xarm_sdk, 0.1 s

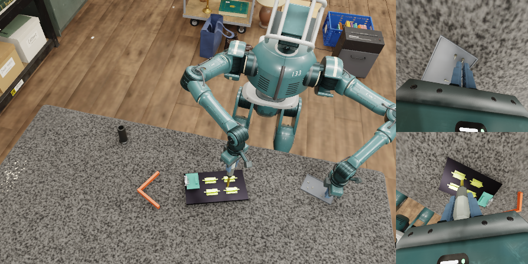R 523 -131 211, 0 0 -100, 83 -56 0, 27. L 444 319 28, 0 0 -100, 100 0 0, 5. Base. Camera 1270 -137 1359, -61 -12 -79, -23 97 3
right.set_servo_cartesian([523.2, -131.3, 210.6, -179.9, -0.1, 55.9])
right.set_gripper_position(210)
left.set_servo_cartesian([444.0, 318.6, 28.3, 180.0, 0.2, 90.2])
left.set_gripper_position(40)
base.move(0.0, 0.0, 0.0)

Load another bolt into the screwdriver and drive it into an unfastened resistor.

right.set_servo_cartesian([522.8, -132.2, 204.6, -179.8, -0.1, 55.9])
right.set_gripper_position(1)
left.set_servo_cartesian([444.0, 318.6, 19.3, 179.9, 0.2, 89.8])
left.set_gripper_position(59)
